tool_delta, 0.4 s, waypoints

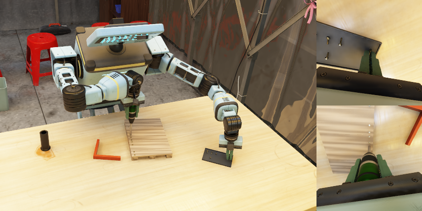R -49 993 1447, 0 100 0, -90 0 -43, 38. L 459 1134 1342, 12 99 -3, 98 -12 -17, 4. Base. Camera 1150, 5 54 84, 100 -9 0

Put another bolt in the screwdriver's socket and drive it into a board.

R500500503500500500463 L500501504512500500503 B499500500
